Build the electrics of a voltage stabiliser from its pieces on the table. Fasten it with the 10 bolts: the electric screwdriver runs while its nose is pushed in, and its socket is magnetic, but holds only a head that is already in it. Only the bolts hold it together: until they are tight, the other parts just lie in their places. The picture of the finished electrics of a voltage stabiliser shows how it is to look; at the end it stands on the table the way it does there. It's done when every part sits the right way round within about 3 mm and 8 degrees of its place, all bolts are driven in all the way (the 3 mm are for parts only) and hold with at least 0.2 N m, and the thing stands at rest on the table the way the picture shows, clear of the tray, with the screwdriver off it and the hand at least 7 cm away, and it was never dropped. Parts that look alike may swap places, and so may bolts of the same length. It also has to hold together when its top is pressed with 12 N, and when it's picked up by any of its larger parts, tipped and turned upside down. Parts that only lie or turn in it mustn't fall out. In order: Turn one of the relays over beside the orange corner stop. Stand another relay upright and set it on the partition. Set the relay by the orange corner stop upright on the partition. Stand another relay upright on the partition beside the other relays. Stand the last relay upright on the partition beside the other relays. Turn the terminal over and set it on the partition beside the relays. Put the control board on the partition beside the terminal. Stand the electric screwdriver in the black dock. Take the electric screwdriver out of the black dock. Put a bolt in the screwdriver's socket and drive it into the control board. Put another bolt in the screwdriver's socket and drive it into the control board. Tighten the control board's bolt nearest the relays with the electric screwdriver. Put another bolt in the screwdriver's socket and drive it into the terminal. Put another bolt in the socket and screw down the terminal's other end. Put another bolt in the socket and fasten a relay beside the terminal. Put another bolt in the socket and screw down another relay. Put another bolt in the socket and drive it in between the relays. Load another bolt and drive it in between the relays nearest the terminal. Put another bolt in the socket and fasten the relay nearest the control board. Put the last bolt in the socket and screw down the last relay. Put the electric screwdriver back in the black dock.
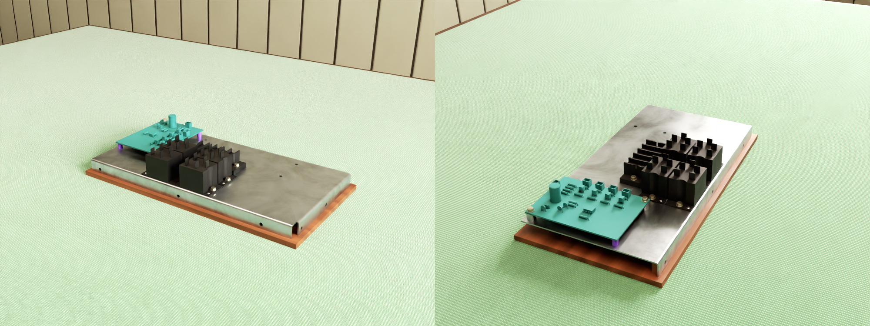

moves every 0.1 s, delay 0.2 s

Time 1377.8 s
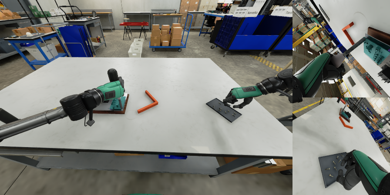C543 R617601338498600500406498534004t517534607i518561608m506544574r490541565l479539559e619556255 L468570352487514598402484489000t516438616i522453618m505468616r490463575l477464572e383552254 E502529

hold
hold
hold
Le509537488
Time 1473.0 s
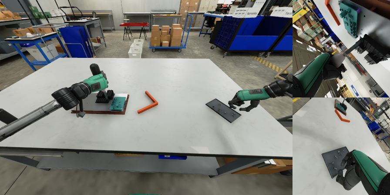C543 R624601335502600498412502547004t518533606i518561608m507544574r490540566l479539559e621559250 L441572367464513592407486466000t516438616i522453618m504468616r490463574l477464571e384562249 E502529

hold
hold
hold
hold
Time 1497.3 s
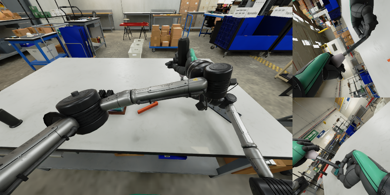C543 R544575343405492470470500595000t518540606i519551608m507545562r490543556l478542551e590592251 L528545350431524568431504428000t516438616i522453618m504468616r490463574l477464571e463550294 E502529

L505496501498500504500e506490501
L505496501498500504500m499501499
L504496501498500504500e505490500
L503497500
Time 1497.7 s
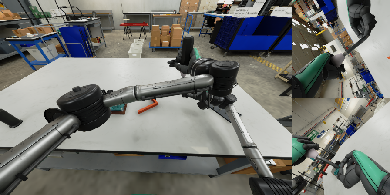C543 R544575343405492470470500595000t518540606i519552608m507545562r490543556l478542551e590592251 L530544351429520567431497428000t516438616i522453618m504468616r490463574l477464571e466546295 E502529

L501498500499500500500t508490494m500500501e500492501
hold
hold
Lm500501499
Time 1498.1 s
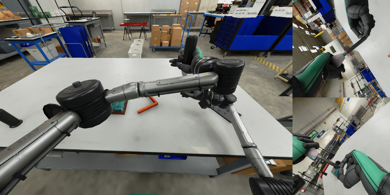C543 R544575343405492470470500595000t518540606i519552608m507545562r490543556l478542551e590592252 L532543351428517567431493428000t516438616i522453618m504468616r490463574l477464571e467542295 E502529

hold
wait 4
L500499498
L500499497e499494500
hold
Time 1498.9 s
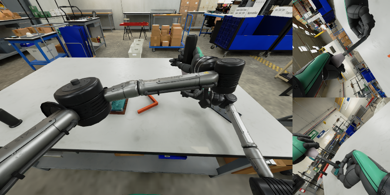C543 R544575343405492470470500595000t518540606i519552608m507545562r490543556l478542551e590592251 L532543351428518567431493428000t516438616i522453618m504468616r490463574l477464571e467542295 E502529

L501498498
hold
hold
hold
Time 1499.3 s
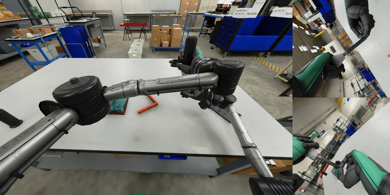C543 R544575343405492470470500595000t518540606i519551608m507545562r490543556l478542551e590592252 L532544351428517567431493428000t516438616i522453618m504468616r490463574l477464571e467541295 E502529

hold
hold
Ri503486489
hold
L500499499
hold
hold
L500500499
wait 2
L501499500499505499500
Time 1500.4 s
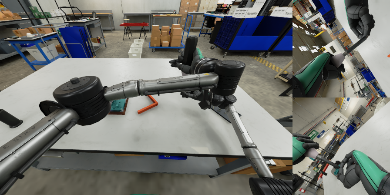C543 R544576343405492470470500595000t518540606i519551608m507545562r490543556l478542551e590592251 L532544351428517567431493428000t516438616i522453618m504468616r490463574l477464571e467541295 E502529

L503499502500512500500
L504499504501516500500
L504498504501518500500m500501499
Rt503512493 L504498503501518500500
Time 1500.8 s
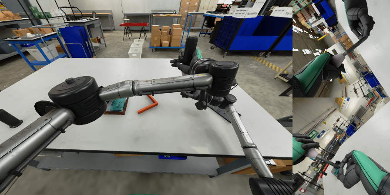C543 R544576343405492470470500595000t518540607i519551608m507545562r490543556l478542551e590592251 L533544352433517573426493433000t516438616i522453618m504468616r490463574l477464571e464541296 E502529

Rt502510495i502488491m499500501 L505498503501517500500
L505499503501517500500
Rt502509495i502490492m500500501r500500501 L505499503501517499500
Rt501506497i501493494m500500501l501499501 L505498502501517500500
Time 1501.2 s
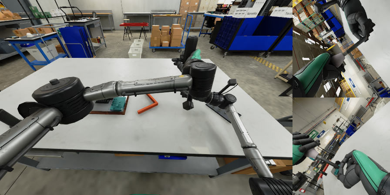C543 R544576343405492470470500595000t518539607i520551608m506545563r490543556l478542551e590592251 L536543354456514589410494456000t516438616i522453618m504468616r490463574l477464571e453543297 E502529

Rt501503498i500496496m500499503r500499502l501499502 L505498502501518500500
Rt501503499i500496497m500499504r500499503l501499503 L506498501501518500500
Rm500499504r500499503l500499503 L506498501501517499500
Rm500500503r500500503 L506497501501517500500
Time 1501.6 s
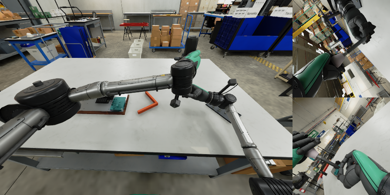C543 R544575343405492470470500595000t518539606i520551608m506545564r490542557l479541552e590592251 L539543355476512596403494477000t516438616i522453618m504468616r490463574l477464571e444544297 E502529

Rr500500502l500499502 L506498500501517500500
Rm500500502 L506498500501517500500
L506498500501518500500
Ri501496497 L506498499501518500500
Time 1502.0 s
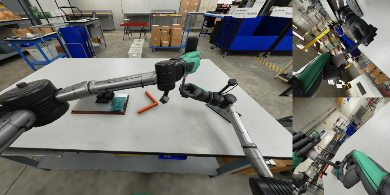C543 R544575343405492470470500595000t518539607i519551608m506544568r490541561l478540556e590592252 L543543356504509600400493504000t516438616i522453618m504468616r490463574l477464571e435544296 E502529

Rt500505497 L506499499500517500500
Ri501496498m500500499 L506499499500517500500
Rt501506496l501500499 L506498498501517500500t509489493
Rt501507496i501495497r500500499 L504498498500512499500
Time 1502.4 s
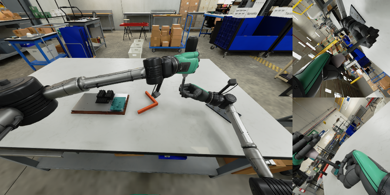C543 R544575343405492470470500595000t518539607i520550607m506543570r490541561l478540556e590592252 L546542356528507596405492529000t516438616i522453618m504468616r490463574l477464571e429541295 E502529

Rt501507496i501494497m500501499l500501499
Rt501508496l500501499
Ri500494496m500500498r500500499
Rt501508496l500500499 L500500499500500500500
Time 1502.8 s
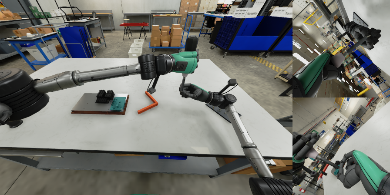C543 R545576343405492470470500595000t518540606i522549607m506544568r490541561l479540555e590592251 L548542355542506591410492542000t516438616i522453618m504468616r490463574l477464571e427536295 E502529

Rt500505498i498497498
Rt501505498m500500501
Rt502506497l500500501 Le503530499
Ri501495497
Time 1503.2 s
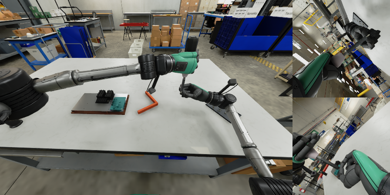C543 R544575343405492470470500595000t517541606i519550607m507544567r490541560l478540554e590592252 L548542355542506591410491542000t516438616i522453618m504468616r490463574l477464571e427535295 E502529

Rt502507496
Ri501494496l501500500 L500497500
Rt502508496m500500499l501500499
Ri501493495r500501499
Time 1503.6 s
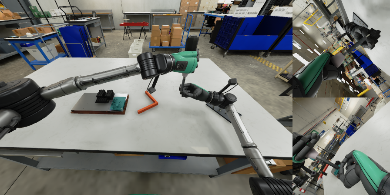C543 R544575343405492470470500595000t517541606i519550607m507544568r490541560l478540555e590592251 L548542355542506591410491542000t516438616i522453618m504468616r490463574l477464571e427542295 E502529

Rt502509495
Lm500500501
Ri500492495m500501499r500500499
Rt501509494l500501499 Lm500501500
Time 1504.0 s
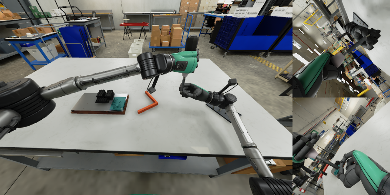C543 R544575343405492470470500595000t517542606i521550607m507544567r490542559l479540554e590592251 L548542355542506591410491542000t516438616i522453618m504468616r490463574l477464571e427542295 E502529

Rt502510494i501491494
Rm500500499 Lm499501499
hold
Ri502491494
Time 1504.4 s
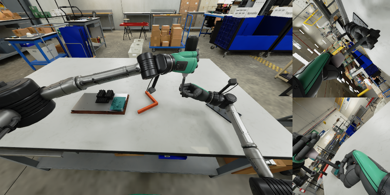C543 R544575343405492470470500595000t517542606i520550607m507545566r490542559l479541553e590592251 L548542355542506591410491542000t516438616i522453618m505468617r490463574l477464571e427542295 E502529

Lm501500500
hold
Lm500501500
Lm499502499
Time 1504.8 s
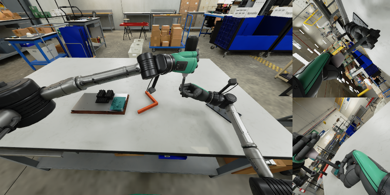C543 R544575343405492470470500595000t517542606i519550608m507544565r490542558l479541553e590592251 L548542355542506591410491542000t516438616i522453618m505468616r490463574l477464571e427542295 E502529

Lm499502498
Lm499501499
hold
Lm500500501
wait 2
R500500499t502509495i501493495 Lm500501499
Rt502503497i501499497m500499503r500500502l501499502 Lt508490494m500501498
Rt501496499i499506499m500499507r500499505l500499503
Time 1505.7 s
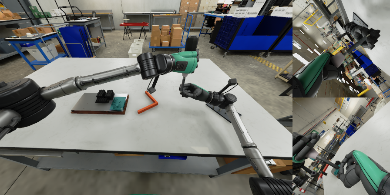C543 R544575343405492470470500595000t517542606i520550608m507544565r490542558l479541553e590592251 L548542355542506591410491542000t516438616i522453618m504468617r490463574l477464571e427542295 E502529

Rt500492501i497509501m500499508r500499503l500498506
Ri498508502m500500506r500500502
Rt500494501r500500502
Rt500498500
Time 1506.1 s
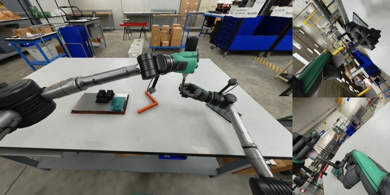C543 R545575343405492470470500595000t518537606i519557607m507543572r490541562l479539558e590592251 L548542355542505591410491542000t516438616i522453618m504469615r490463574l477464571e427543295 E502529

Rr500500502
Rr500500502
hold
Rr500499501 L500498499499500501500
L500497499
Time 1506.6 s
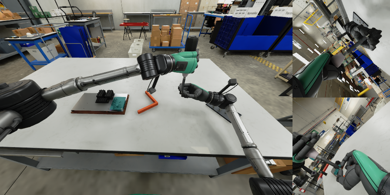C543 R544575343405492470470500595003t518534606i519559608m507543574r490541565l479539559e590592251 L548542355542505591410492542000t516438616i522453618m504469615r490463574l477464571e427543295 E502529

L499495499m500500501
L499494499
L499492499
L499491499m499501499
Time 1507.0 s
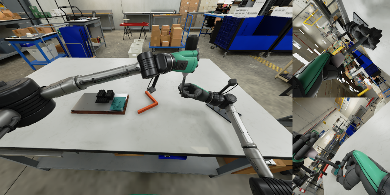C543 R544575343405492470470500595003t517534606i519559608m507543574r490540566l479539559e590592251 L548541355542506591410491542000t516438616i522453618m504468616r490463574l477464571e427542295 E502529

L499490499
L499490498
L499491498m500500501
Lm500499501
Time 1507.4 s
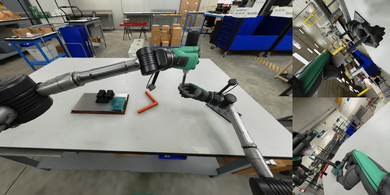C543 R545575343405492470470500595003t518534606i519559608m507543574r490540566l479539559e590592251 L547538355542506591410491542000t516438616i522453618m504468616r490463574l477464571e427539295 E502529

hold
Lm500500499
hold
hold
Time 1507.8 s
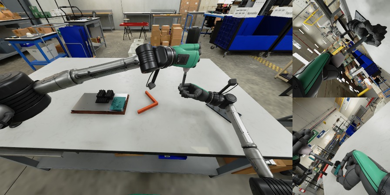C543 R545575343405492470470500595003t518534606i519559608m507543574r490540566l479539559e590592251 L547536355542506591410491542000t516438616i522453618m504468616r490463574l477464571e427538295 E502529

L500498499m500500501
hold
hold
Lm500501500
Lm500501499
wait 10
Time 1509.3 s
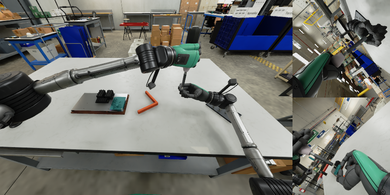C543 R545575343405492470470500595003t517534606i519559608m507543574r490540566l479539559e590592251 L547536355542506591410491542000t516438616i522453618m504468616r490463574l477464571e427538295 E502529

hold
hold
hold
hold
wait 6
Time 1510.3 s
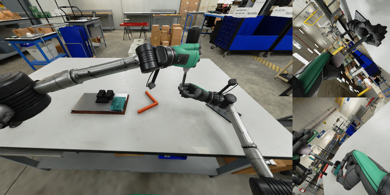C543 R545575343405492470470500595003t517534606i519559608m507543574r490540566l479539559e590592251 L547536355542506591410491542000t516438616i522453618m504468616r490463574l477464571e427538295 E502529

hold
hold
hold
hold
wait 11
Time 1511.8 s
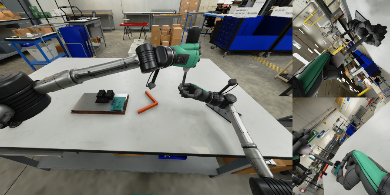C543 R545575343405492470470500595003t518534606i519559608m507543574r490540566l479539559e590592251 L547536355542506591410491542000t516438616i522453618m504468616r490463574l477464571e427538295 E502529

hold
hold
hold
hold
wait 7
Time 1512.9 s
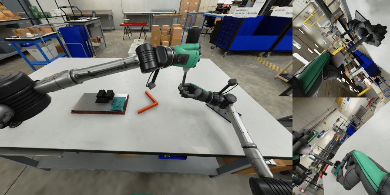C543 R545575343405492470470500595003t518534606i519559608m507543574r490540566l479539559e590592251 L547536355542506591410491542000t516438616i522453618m504468616r490463574l477464571e427538295 E502529

hold
hold
hold
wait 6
R505499501500501499500i500501500 L494500500499499500500
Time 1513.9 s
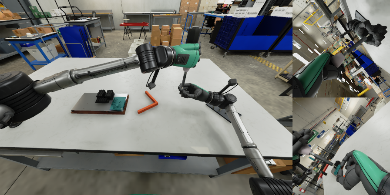C543 R545575343405492470470500595003t518534606i519559608m507543574r490540566l479539559e590592251 L547536355542506591410491542000t516438616i522453618m504468616r490463574l477464571e427538295 E502529

R514500504500502498500 L485501501499498500500
R523501504502504495500 L475502501499496501500
R528502501503508490500 L467503502499495501500
R529502497503511487500 L460504503499493501500
R528502494503512486500 L455504503499491501500
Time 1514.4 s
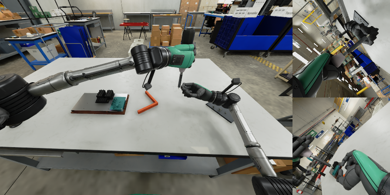C543 R550576344404496473473500596003t518534606i519560608m507543574r490540566l479539559e592591251 L542537355539506592408491539000t516438616i522453618m504468616r490463574l477464571e422539293 E502529

R526503492503512485500 L451505503499489502500
R524504491502512485500 L449505504498489502500
R523504491501513485500 L449505505498488501500
R522503491500513485500e521490472 L449505504499488501500
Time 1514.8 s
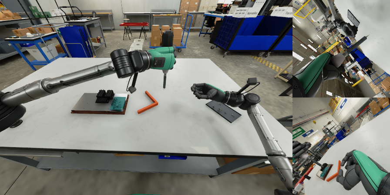C543 R560578344402514487487500599003t518534606i519560608m507543574r490540566l479539559e600589243 L526539357530507595405490530000t516438616i522453618m504468616r490463574l477464571e410542287 E502529

R522502491500512486500 L449505504499487501500
R521501491499512486500 L449505505498487502500
R521502492498512485500 L449506505498487502500
R520502492498512485500 L449507504498487501500
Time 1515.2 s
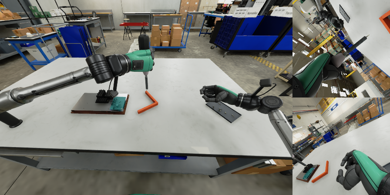C543 R570580341407535506506500600003t518534606i519560608m507543574r490540566l479539559e609586231 L504542359513508599402489514000t516438616i522453618m504468616r490463574l477464571e398544278 E502529

R519503492497512486500 L449508504498486501500
R518503492497512486500 L450506504498487501500
R519503492496512486500 L451506504498487501500
R519503493495512486500 L451507503498487501500
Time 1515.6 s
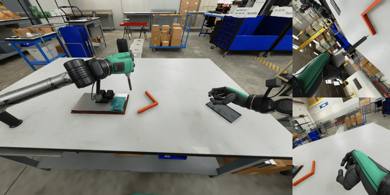C543 R579582338418554520524500597003t518534606i519560608m507543574r490540566l479539559e615579222 L482545361495510599401487496000t516438616i522453618m504468616r490463574l477464571e389544268 E502529

R519503494494512486500 L450507504498487501500
R518503494494512486500 L449507505498488501500
R518504494493512486500 L450507505498489501500
R518504494493512487500 L451506504499489500500
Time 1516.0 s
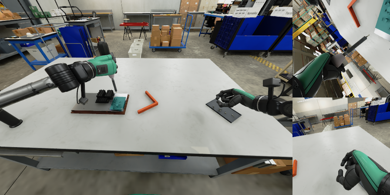C543 R589585335438572530543499590003t518534606i519560608m507543574r490540566l479539559e619574217 L457549364475511596404485476000t516438616i522453618m504468616r490463574l477464571e383543258 E502529

R519504495492512487500 L454504503499490500500
R519504494491512488500 L458504503498491500500
R519503494491512488500 L465506503498493500500
R520504494491512488500 L472509502499495500500
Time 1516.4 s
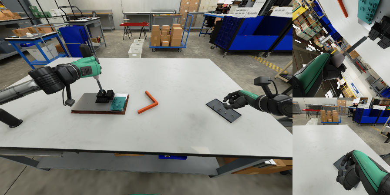C543 R597587333458586531558499582003t518534606i519560608m507543574r490540566l479539559e622569217 L436552366460512591409484462000t516438616i522453618m504468616r490463574l477464571e379541250 E502529

R521505495490512489500 L479511501499496500500
R522505494489512489500 L489513500
R523506494489512490500 L496511500
R523508494489512490500
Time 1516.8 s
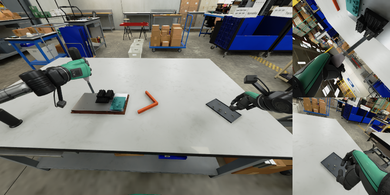C543 R606589331478595524571498570003t518534606i519560608m507543574r490540566l479539559e626562221 L423556367453513587412484455000t516438616i522453618m504468616r490463574l477464571e378540245 E502529

R521512495488512491500
R516517497488512492500
R509520499491509494500 L501499499
R503519500495505496500
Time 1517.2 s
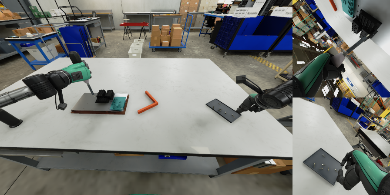C543 R617593328495599511582498557003t518534606i519560608m507543574r490540566l479539559e628556228 L422559367452513587412483455000t516438616i522453618m504468616r490463574l477464571e377540245 E502529

R500513499498502498500
R499506499 L500498499500500499500
hold
hold
